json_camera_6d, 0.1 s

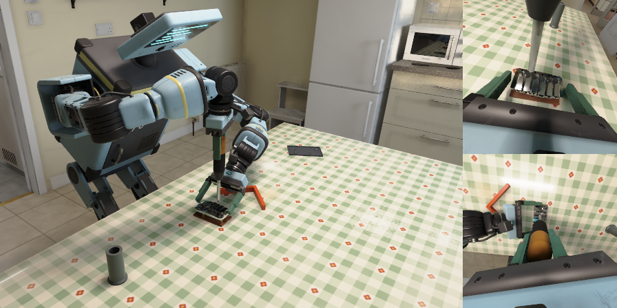R -35 -4 1075, -3 91 41, -26 39 -88, 34. L -53 156 1168, -47 75 -46, -84 -24 48, 110. Base. Camera 1429, 3 -91 -41
{"right": {"position": [-0.035, -0.004, 1.075], "rotation": [0.965, 0.137, -0.223, -0.259, 0.393, -0.882], "gripper": 0.034}, "left": {"position": [-0.053, 0.156, 1.168], "rotation": [-0.252, -0.614, -0.748, -0.843, -0.239, 0.481], "gripper": 0.110}, "base": [0.000, 0.000, 0.000]}

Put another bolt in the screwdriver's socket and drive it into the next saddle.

{"right": {"position": [-0.037, 0.005, 1.071], "rotation": [0.990, 0.088, -0.114, -0.140, 0.406, -0.903], "gripper": 0.000}, "left": {"position": [-0.054, 0.163, 1.168], "rotation": [-0.253, -0.615, -0.747, -0.843, -0.238, 0.481], "gripper": 0.110}, "base": [0.000, 0.000, 0.000]}
